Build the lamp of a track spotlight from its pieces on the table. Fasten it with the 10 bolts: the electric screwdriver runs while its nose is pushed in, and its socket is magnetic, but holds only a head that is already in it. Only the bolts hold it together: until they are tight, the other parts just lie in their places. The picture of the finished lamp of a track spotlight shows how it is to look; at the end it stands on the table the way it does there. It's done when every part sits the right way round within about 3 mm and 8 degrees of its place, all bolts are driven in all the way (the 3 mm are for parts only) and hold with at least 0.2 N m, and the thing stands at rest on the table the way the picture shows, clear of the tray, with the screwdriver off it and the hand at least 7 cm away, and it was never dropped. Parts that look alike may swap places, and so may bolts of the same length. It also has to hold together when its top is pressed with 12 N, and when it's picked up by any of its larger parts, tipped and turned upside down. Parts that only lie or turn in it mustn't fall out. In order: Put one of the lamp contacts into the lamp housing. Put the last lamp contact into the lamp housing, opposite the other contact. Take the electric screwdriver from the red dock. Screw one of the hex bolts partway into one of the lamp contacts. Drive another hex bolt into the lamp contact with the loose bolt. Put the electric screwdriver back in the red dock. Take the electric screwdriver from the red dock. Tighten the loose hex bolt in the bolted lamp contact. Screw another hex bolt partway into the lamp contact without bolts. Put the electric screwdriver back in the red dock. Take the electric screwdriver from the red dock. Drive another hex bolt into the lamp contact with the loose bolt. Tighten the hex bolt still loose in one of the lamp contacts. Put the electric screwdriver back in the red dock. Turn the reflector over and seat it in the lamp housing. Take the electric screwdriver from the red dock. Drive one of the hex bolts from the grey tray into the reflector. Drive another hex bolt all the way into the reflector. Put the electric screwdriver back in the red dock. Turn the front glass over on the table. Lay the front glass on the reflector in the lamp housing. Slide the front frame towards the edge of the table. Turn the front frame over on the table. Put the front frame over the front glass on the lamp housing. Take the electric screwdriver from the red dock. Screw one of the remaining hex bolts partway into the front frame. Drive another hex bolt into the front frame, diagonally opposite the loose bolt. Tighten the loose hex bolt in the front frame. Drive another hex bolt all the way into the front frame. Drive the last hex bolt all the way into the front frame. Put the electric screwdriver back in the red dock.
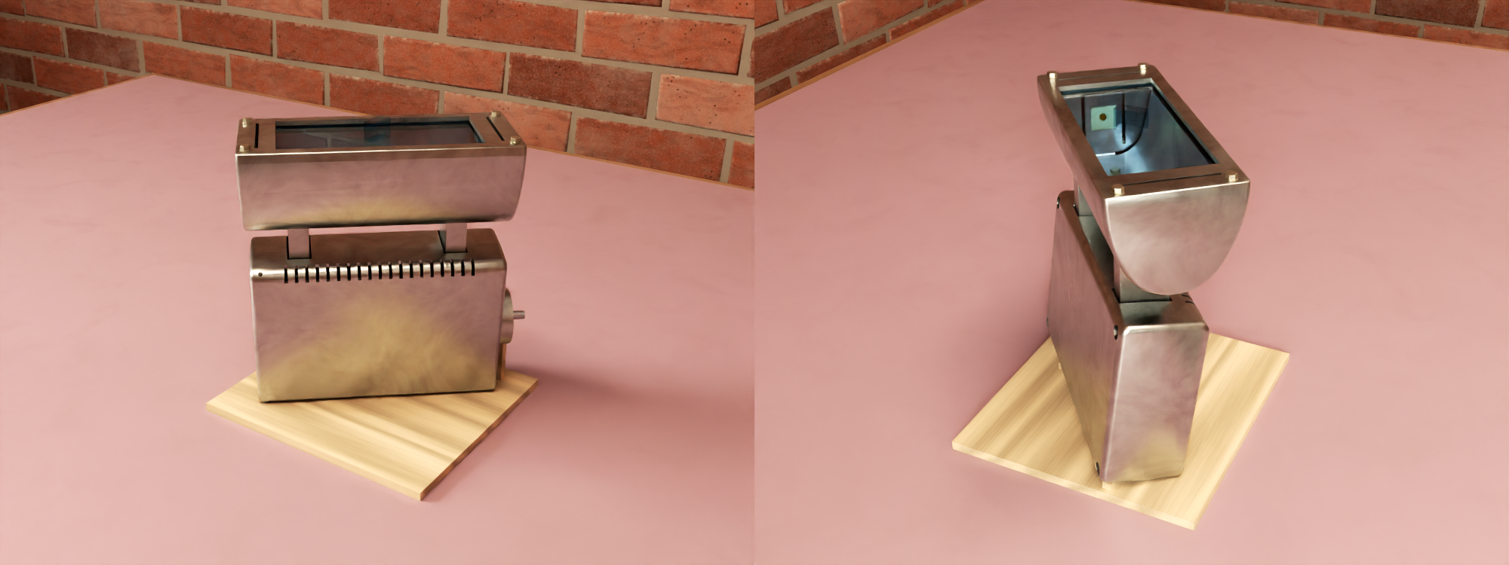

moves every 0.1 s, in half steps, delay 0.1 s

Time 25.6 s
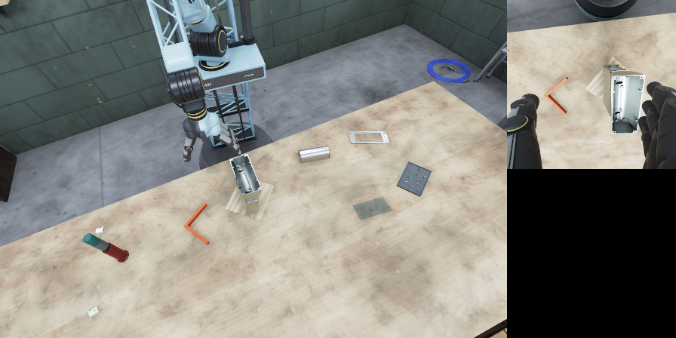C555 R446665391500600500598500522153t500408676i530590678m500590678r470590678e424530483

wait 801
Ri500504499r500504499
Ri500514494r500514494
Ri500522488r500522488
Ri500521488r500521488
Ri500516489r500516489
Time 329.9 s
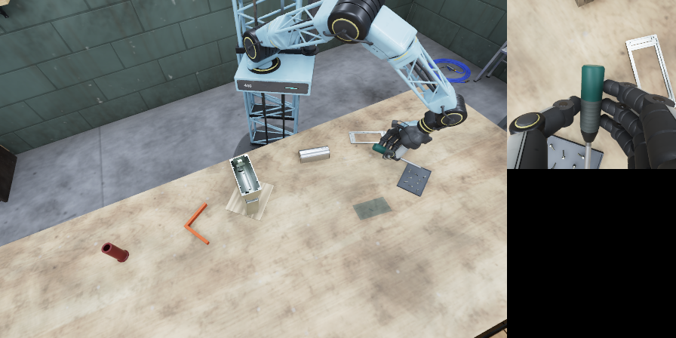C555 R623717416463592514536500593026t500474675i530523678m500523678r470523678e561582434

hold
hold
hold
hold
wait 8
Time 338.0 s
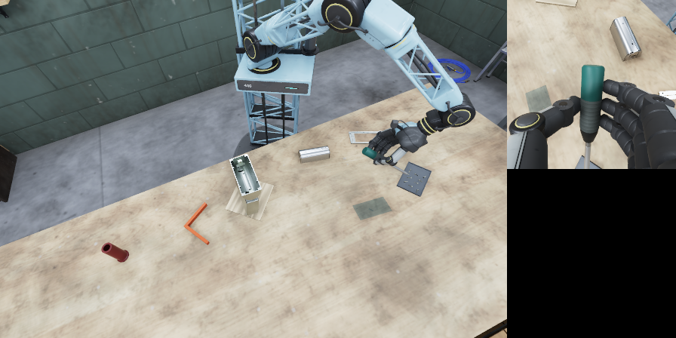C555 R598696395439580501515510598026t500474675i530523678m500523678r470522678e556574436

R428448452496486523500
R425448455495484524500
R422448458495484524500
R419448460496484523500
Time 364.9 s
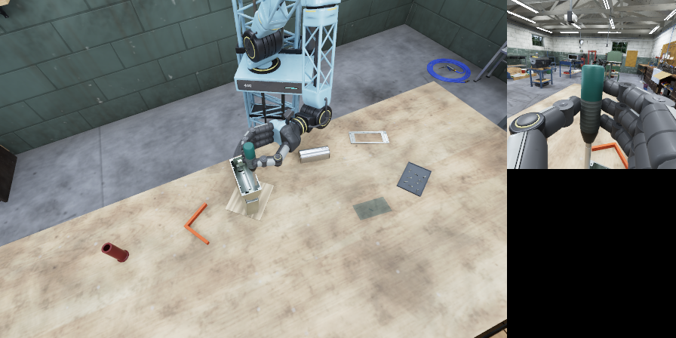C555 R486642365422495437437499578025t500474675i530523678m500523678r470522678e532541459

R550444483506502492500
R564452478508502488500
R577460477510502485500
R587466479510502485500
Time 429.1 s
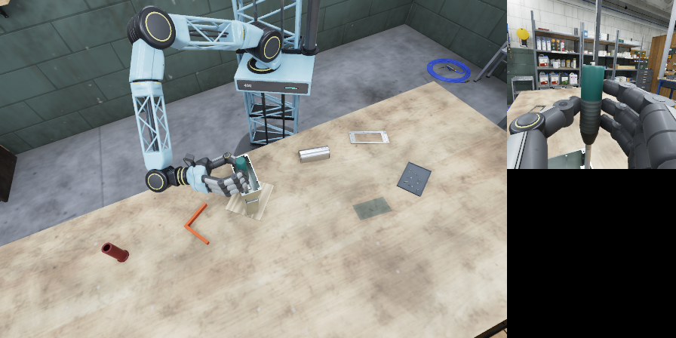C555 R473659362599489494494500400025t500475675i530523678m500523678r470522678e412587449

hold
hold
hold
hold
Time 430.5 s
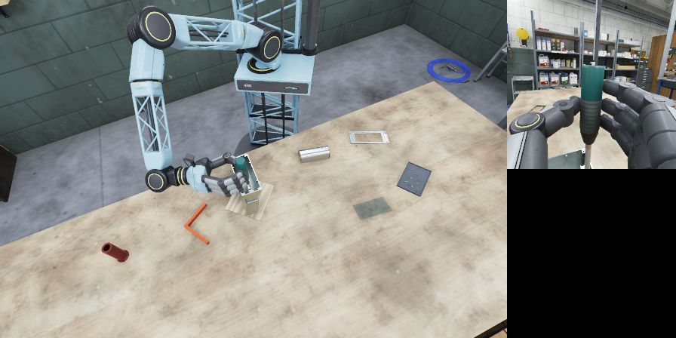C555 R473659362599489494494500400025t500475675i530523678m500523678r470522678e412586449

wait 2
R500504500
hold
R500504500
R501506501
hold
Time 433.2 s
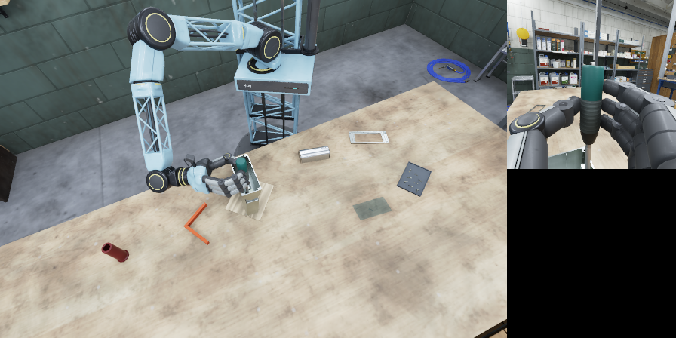C555 R473660362599489495495500400025t500475675i530523678m500523678r470522678e412587448

hold
R500504500
hold
hold
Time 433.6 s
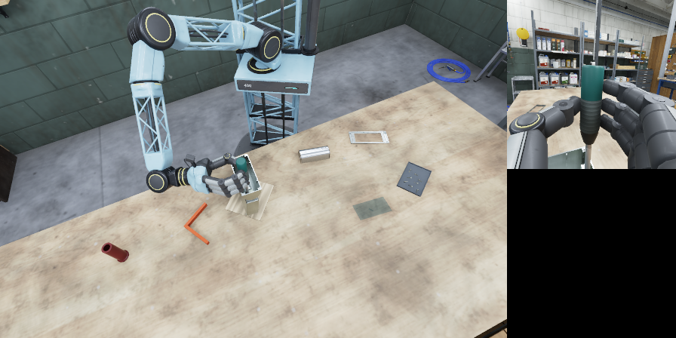C555 R473660362599489495495500400025t500475675i530523678m500523678r470522678e412587448

hold
R499504499
hold
hold
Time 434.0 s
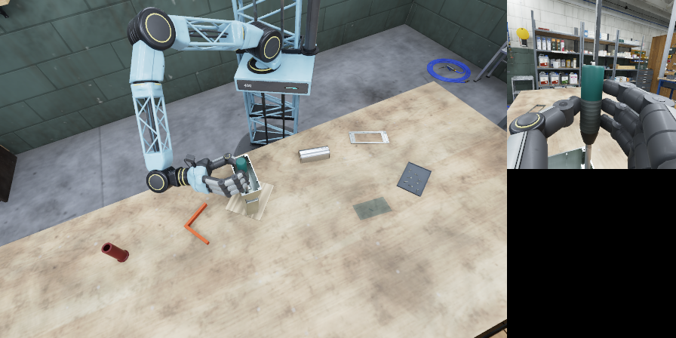C555 R473661362599489495495500400025t500475675i530523678m500523678r470522678e412587448

R501504499
hold
R500504500
hold
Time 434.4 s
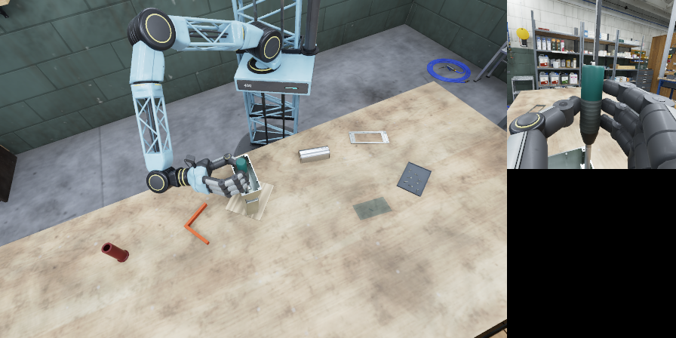C555 R473661362599489495495500400025t500475675i530523678m500523678r470522678e412588448

hold
hold
hold
R500504500
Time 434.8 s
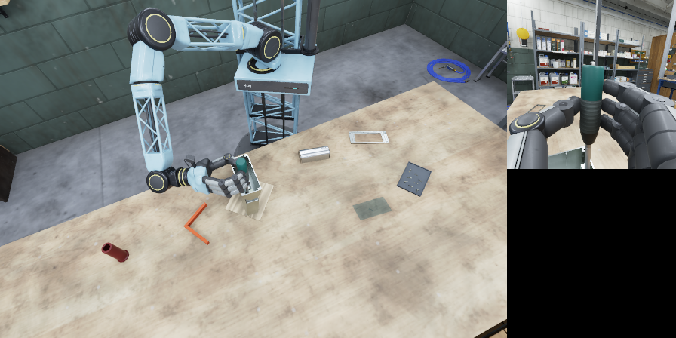C555 R473661362599489495495500400025t500475675i530523678m500523678r470522678e412588448

hold
hold
hold
hold
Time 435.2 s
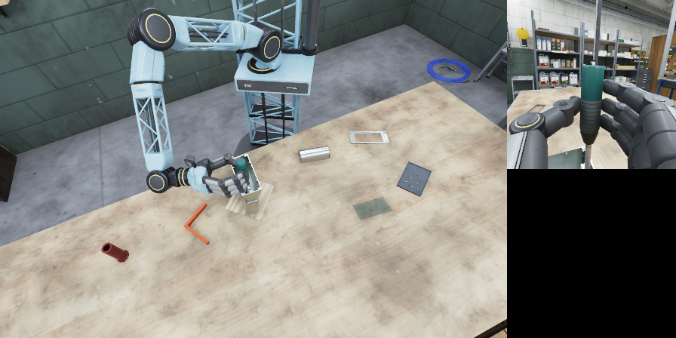C555 R473661362599489495495500400025t500475675i530523678m500523678r470522678e412588448

R500504500
hold
hold
hold
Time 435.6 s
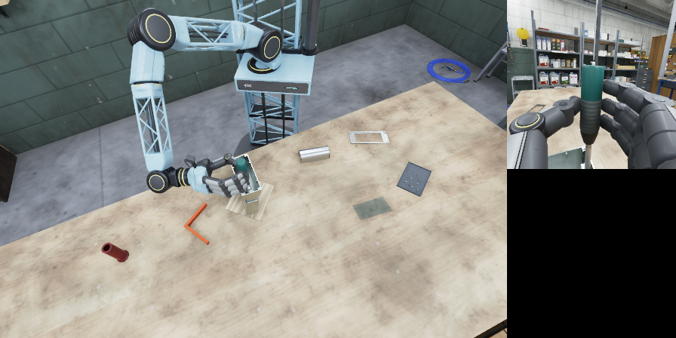C555 R473661362599489495495500400025t500475675i530523678m500523678r470522678e412588448

R499504499
hold
R500504500
hold
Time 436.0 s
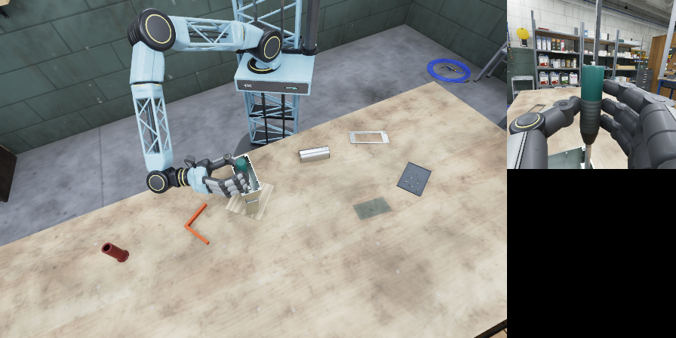C555 R473661362599489495495500400025t500475675i530523678m500523678r470522678e412588448

Rt500522491
R500504497t500520493i500484494r500486495
Ri500485494
Rt500521492
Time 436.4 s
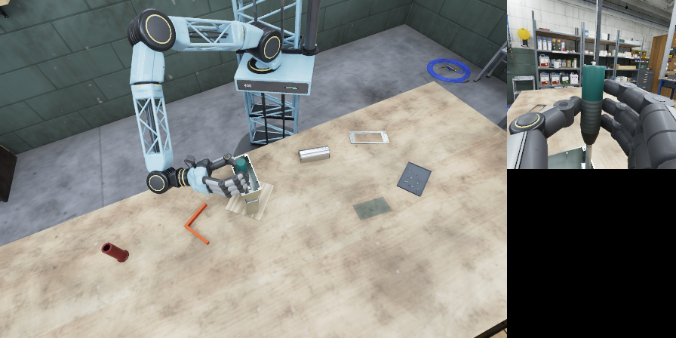C555 R473661362599489495495500400025t500475675i530524678m500523678r470522678e412588448

R500504500r500488495
Rr500488496
hold
hold
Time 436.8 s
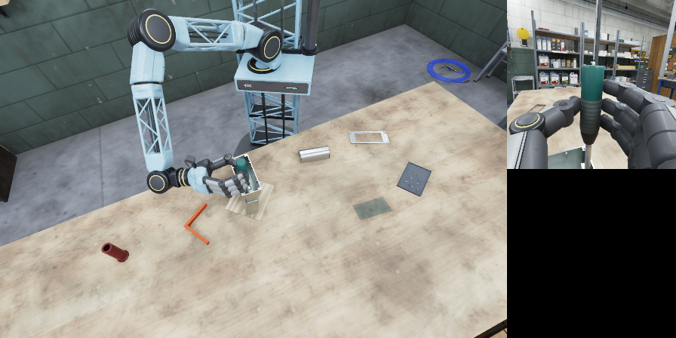C555 R473661362599489495495500400025t500475675i530523677m500523678r470522678e412588448

hold
hold
Re387598581
hold
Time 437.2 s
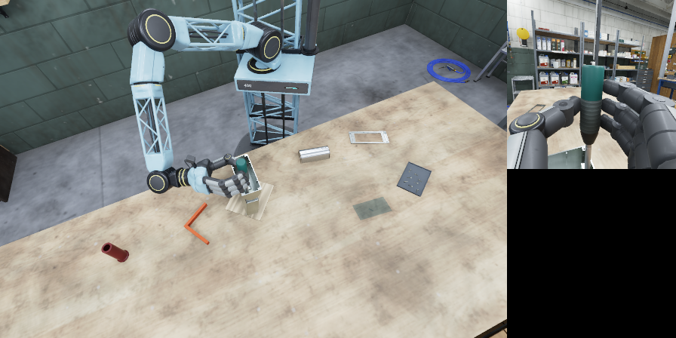C555 R474661362599489495495500400025t500475675i530523678m500523678r470522678e407591451

hold
Rt500523491i500489497m500487496
Ri500489497
R497504500
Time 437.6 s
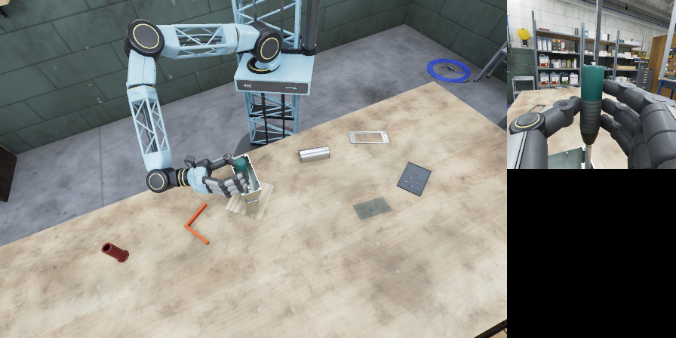C555 R474661362599489495495500400025t500475675i530523678m500523678r470522678e398600458

Ri500488496
hold
hold
hold
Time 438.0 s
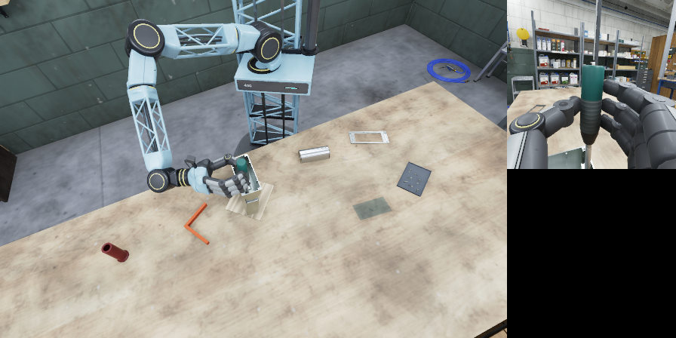C555 R473661362599488495495500400025t500475675i530523678m500523678r470522678e398600458

R499502499
R499498499
R497490500
R499484501
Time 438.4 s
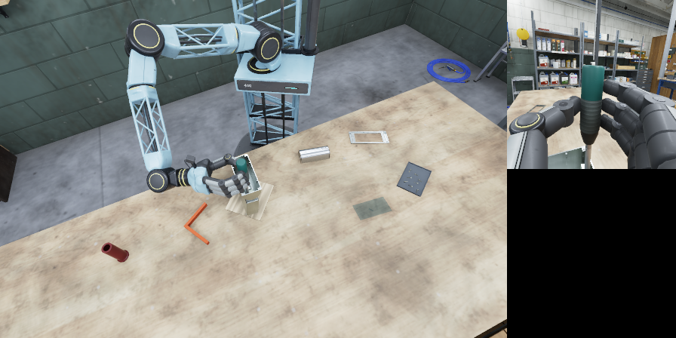C555 R473661362599488495495500400025t500475675i530523678m500523678r470522678e398599459

R500472500
R504462502
R518464505
R529472508
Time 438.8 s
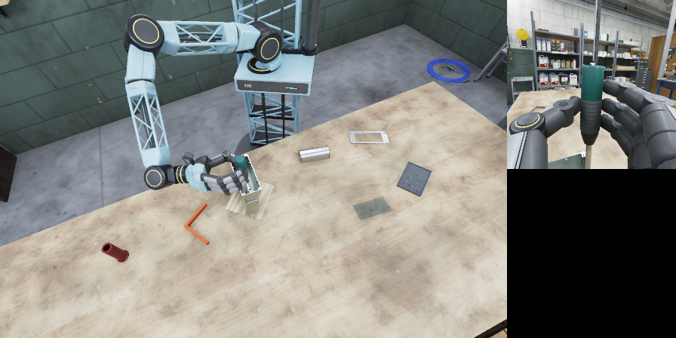C555 R474655362599489494494500400025t500475675i530523678m500523678r470522678e399594460

R531486510
R525496509
R515498505
hold
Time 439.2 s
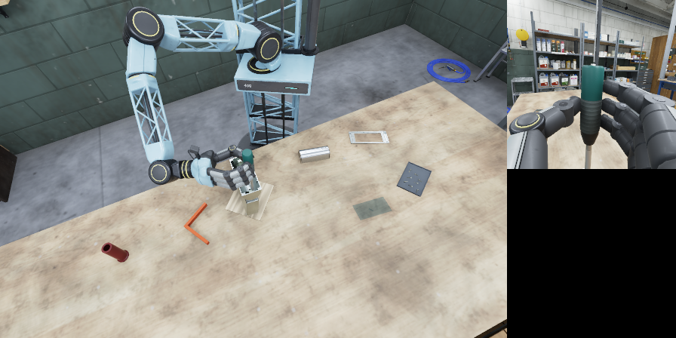C555 R479652364599489494494500400025t500475675i530523678m500523678r470522678e400592461

hold
hold
hold
hold
hold
hold
hold
hold
hold
hold
hold
hold
hold
hold
hold
hold
hold
hold
hold
hold
hold
Rr500487495
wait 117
R500498500
R500492500
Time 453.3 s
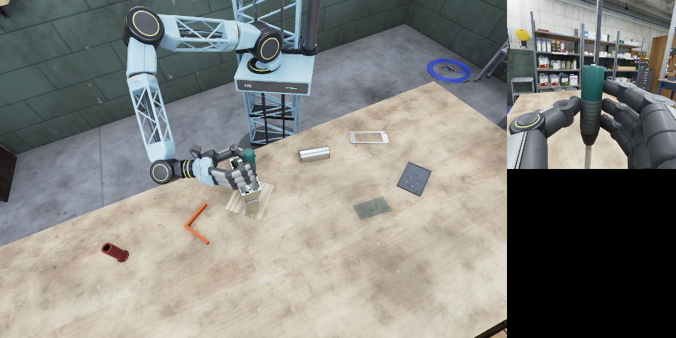C555 R480652364599489494494500400025t500475675i530523678m500523678r470522678e400592461

R499486501
R499478501
R496474498500500503500
R489470491503500506500
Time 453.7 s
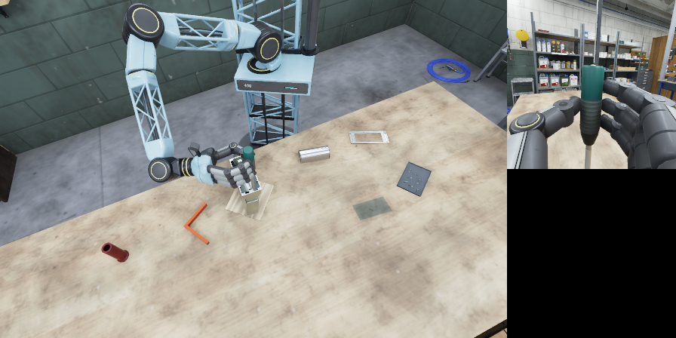C555 R479648364599490494494500400025t500475675i530523678m500523678r470522678e401589462

R478470485505502512500
R465476478509506519500
R453480467512508527500
R441488460514510533500
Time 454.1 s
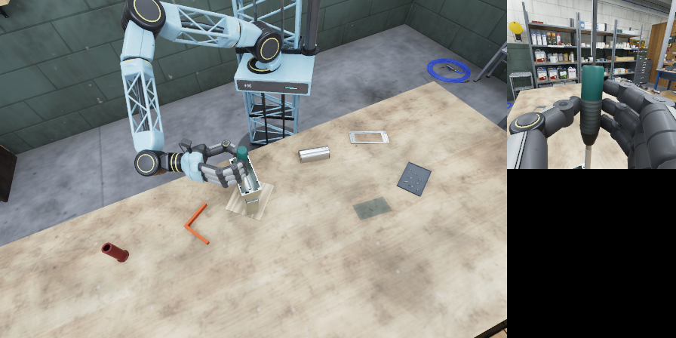C555 R472643359600504491491506401025t500475675i530523678m500523678r470522678e406580464

R429498454514514536500
R418504450516520537500
R413506450514524539500
R411508452510526537500
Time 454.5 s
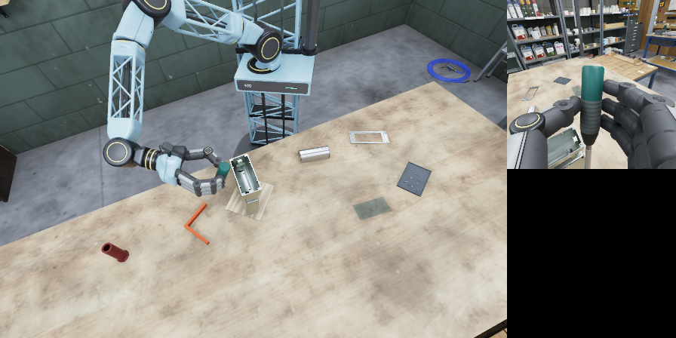C555 R455645348593532480475512404025t500475675i530523678m500523678r470522678e413571463

R410510456506530533500
R407510459502532528500
R407510461501534524500
R405512466496534520500
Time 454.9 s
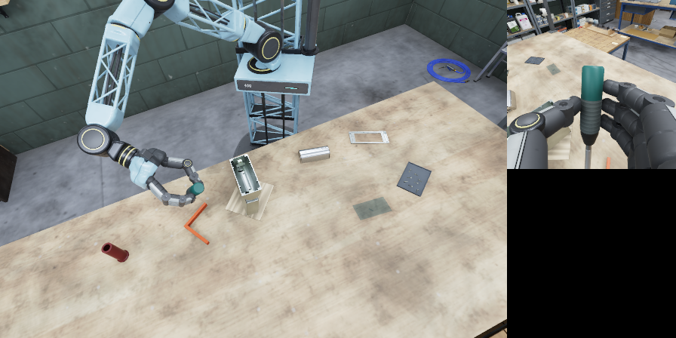C555 R437647340580549465455509411025t500475675i530523678m500523678r470522678e417566464

R404514467492536518500
R402512471488536514500
R402512474487536509500
R399516477486536505500
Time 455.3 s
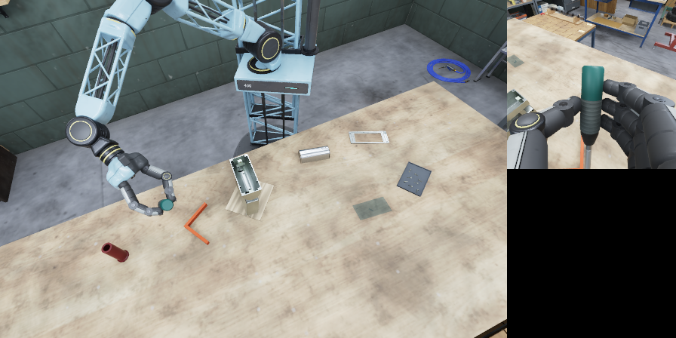C555 R414650331560554441432497427025t500475675i530523678m500523678r470522678e415565468

R397518478483534502500
R397518481477532499500
R397516484476532495500
R396516488473530492500
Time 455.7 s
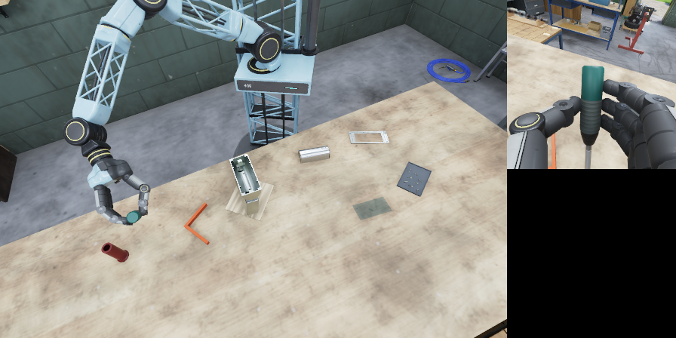C555 R391653326545543422417489446025t500475675i530523678m500523678r470522678e405572474

R397516489471526489500
R396518493469524485500
R395518496470522482500
R398518499468518480500e435612527
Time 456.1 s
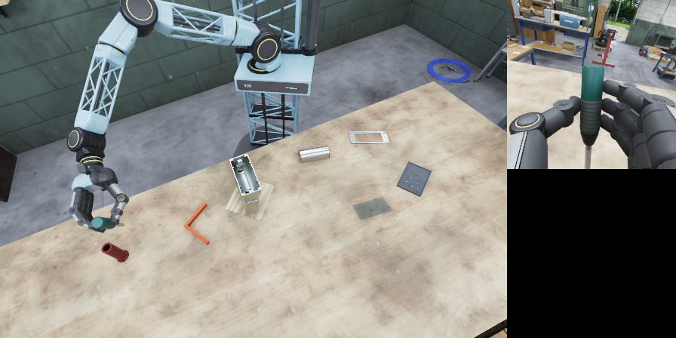C555 R369656324533522408408488464025t500475675i530523678m500523678r470522678e390591482

R404518499467516479500
R409524500470512479500
R424526500471510481500
R441530501477508484500
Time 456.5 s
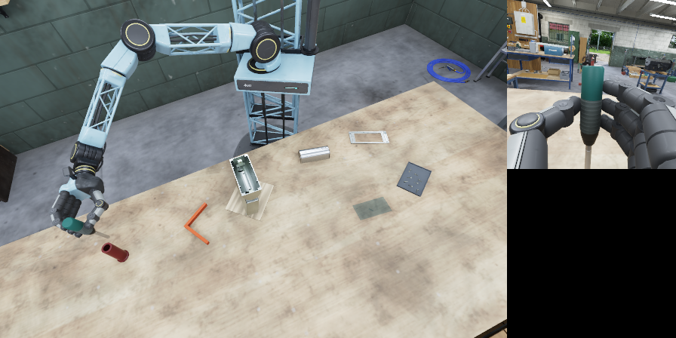C555 R349660323527497404404495473025t500475675i530523678m500523678r470522678e381615483

R455530501482506487500
R472524502488504492500
R484520501493502496500
R496514501
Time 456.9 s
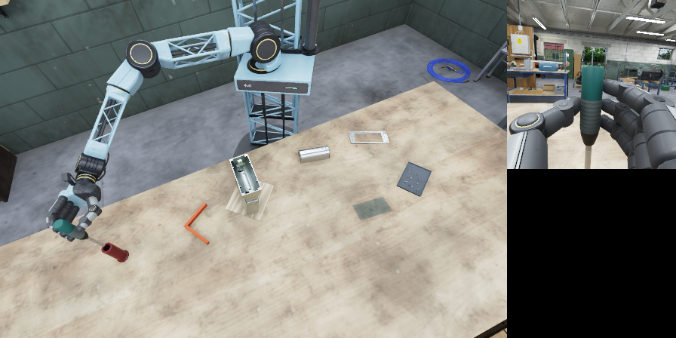C555 R342666324524486404403499476025t500475675i530523678m500523678r470522678e379628482

R500510500
hold
hold
R500498500
hold
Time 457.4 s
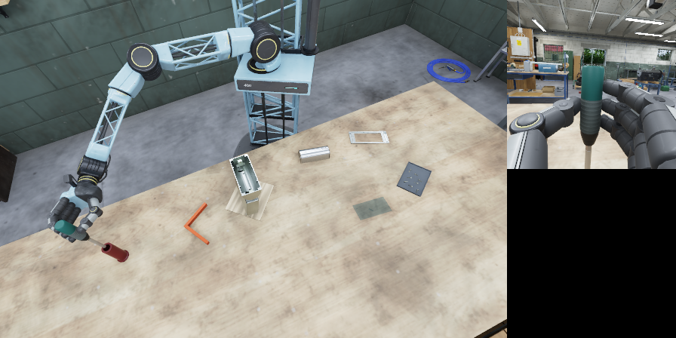C555 R342667323524486404403500476025t500475675i530523678m500523678r470522678e379630481

Rm500486495
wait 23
R501500501
R501502501499500501500
R500508503497500500500
R499518501
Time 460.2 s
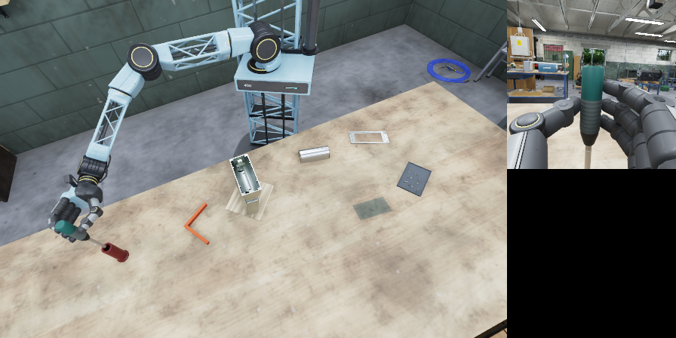C555 R342668324524486404403499476025t500475675i530523678m500523678r470522678e378631481

R499530501
R501544501
R501556501
R500564500
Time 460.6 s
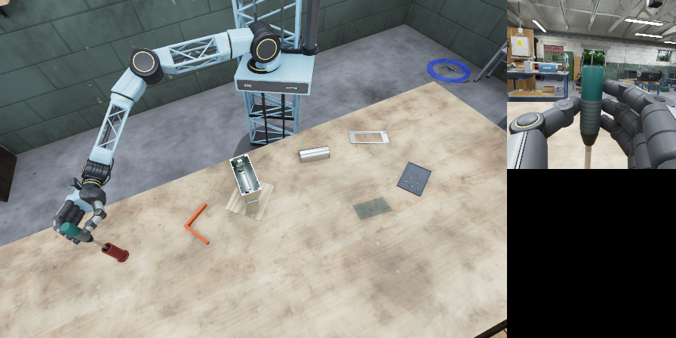C555 R342676324524485404403499476025t500475675i530523678m500523678r470522678e378638480

R501568501
R501564501r500488496
R500552500
R500536500
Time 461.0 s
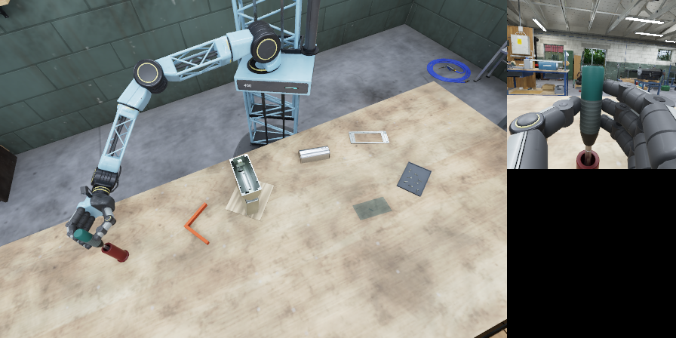C555 R342690324524485404403500476025t500475675i530523678m500523678r470522678e379648477

R501522499
hold
hold
hold
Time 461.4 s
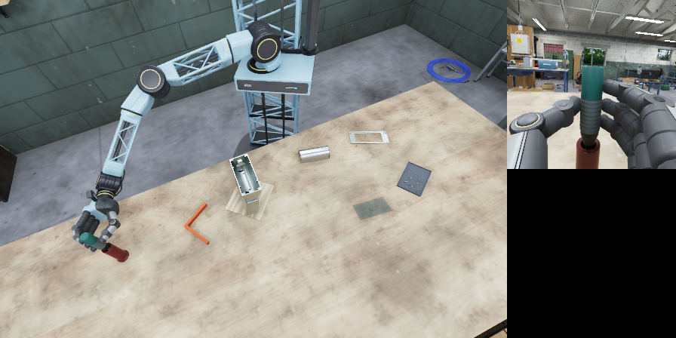C555 R342694324524485404403500476025t500475675i530523678m500523678r470522678e380650476

hold
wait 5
R501500501
R500504503
R499506501
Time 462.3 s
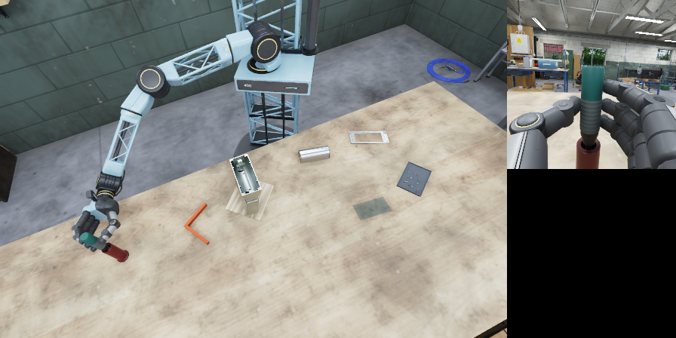C555 R342695324524485404403500476025t500475675i530523678m500523678r470522678e380650477

R500508500
R503510500
R501510501
R500510500
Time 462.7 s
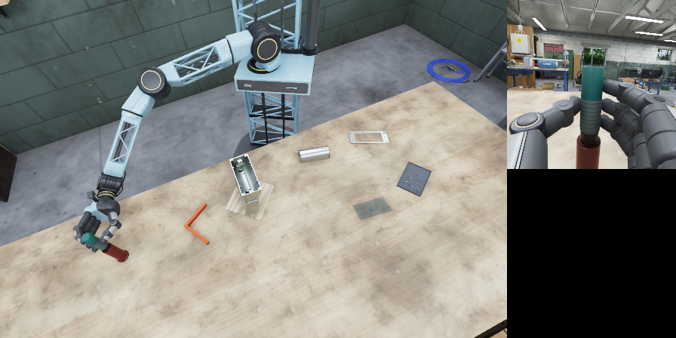C555 R342697324524485404403500476025t500475675i530523678m500523678r470522678e380652476

R500510500
R499508501
R500498500
R500498500
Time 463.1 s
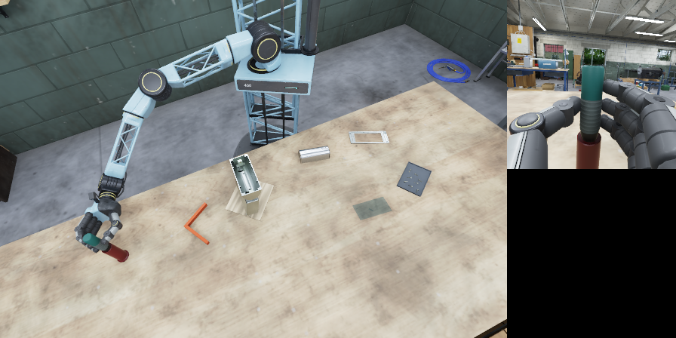C555 R342698324524484404403500476025t500475675i530523678m500523678r470522678e380653476

hold
hold
hold
hold
hold
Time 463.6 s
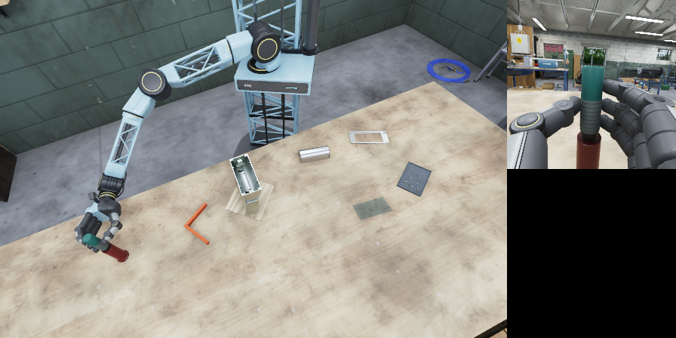C555 R342698324524485404403500476025t500475675i530523678m500523678r470522678e380653476

R500500503t500515495i500492498m500491498r500492498
Rt500504499i500498499m500498499r500498499
Rt500499500i500501500m500501500r500501500
hold
Rt500499500i500501500m500501500
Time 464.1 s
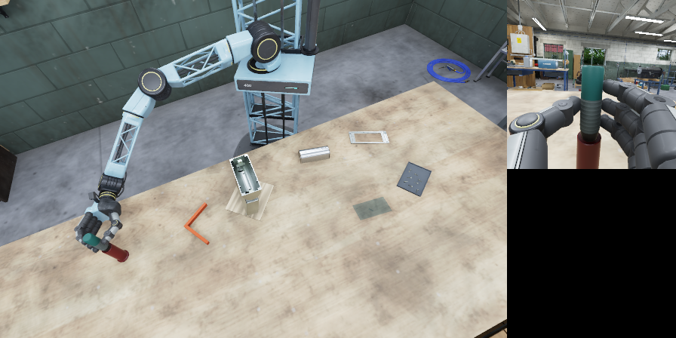C555 R342698324524485404403500476029t500472676i530525678m500525678r470524678e380653476

Ri500501500r500501500
Rt500497500i500504500m500504500r500503500
Rt500492500i500507500m500508500r500510500
Rt500488500i500510500m500510500r500512500
Rt500491500m500508500
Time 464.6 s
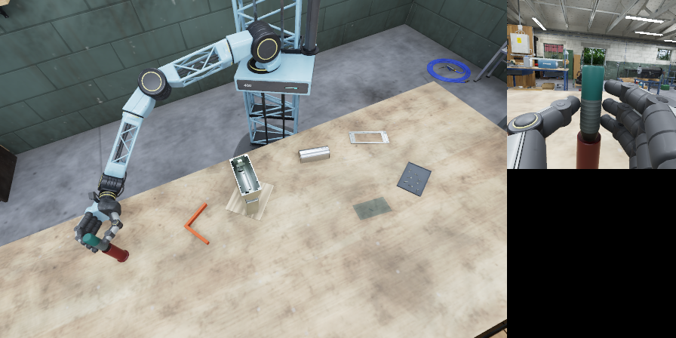C555 R342698325524485404403500476039t500468676i530530678m500530678r470529678e380653476

Rt500495500i500505500
hold
hold
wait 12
R500498500501500501500
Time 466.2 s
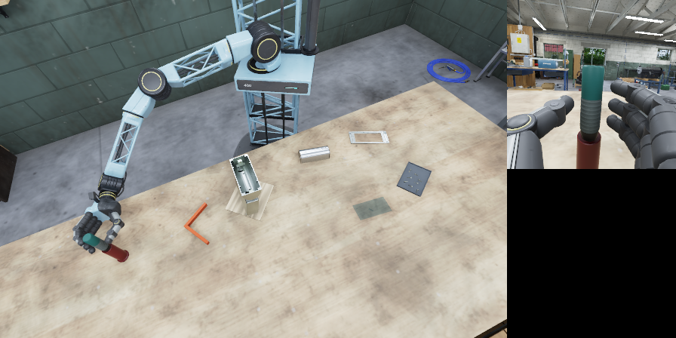C555 R342698324524485404403500476052t500461676i530536678m500536678r470536678e380653476

R500498503504500502500
R500498506511500503500
R500500506518500502500m500499500r500499500
R500496503518500502500t500501500
